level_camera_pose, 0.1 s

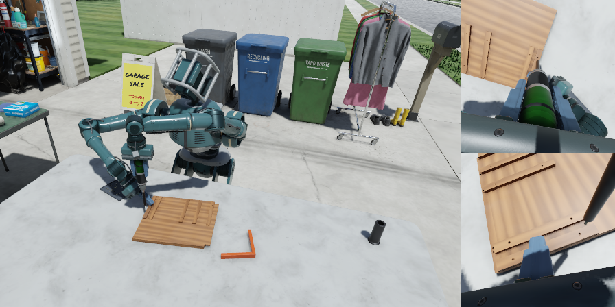R -321 894 1059, 69 70 -20, -27 -1 -96, 0. L -327 693 997, 0 100 0, -100 0 1, 35. Base. Camera 930, 2 51 86, 100 -4 0
R420724515569570480473499404000 L418673499500600500400500501035 B500500500

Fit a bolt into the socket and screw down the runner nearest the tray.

R420725515568570480473500404000 L418676499500600500400500501000
